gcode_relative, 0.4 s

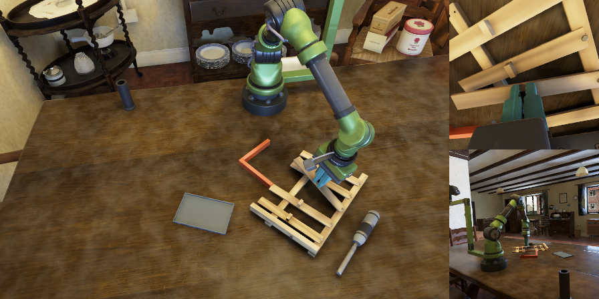R 418 63 810, -15 -11 -98, 89 42 -19, 7. Camera 884 -242 1508, -66 6 -74, 14 99 -4

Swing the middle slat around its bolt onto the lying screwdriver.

G91 G1 X-5.2 Y13.4 Z-0.5 A0.0 B-0.2 C-9.2 S0.0
